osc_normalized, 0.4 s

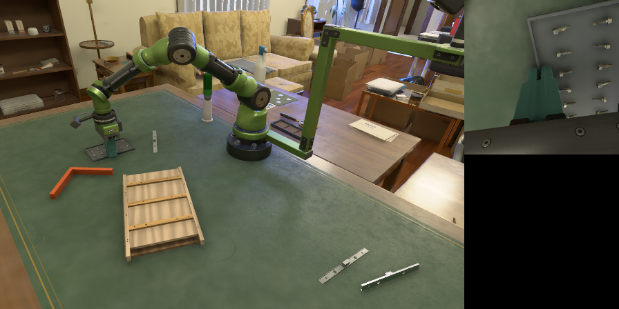R 410 -265 775, 0 0 -100, -7 -100 0, 3. Camera 721 629 1331, -60 -60 -53, -73 69 5

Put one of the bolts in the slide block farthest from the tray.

[0.001, -0.049, 0.000, 0.007, 0.000, -0.179, 1.00]
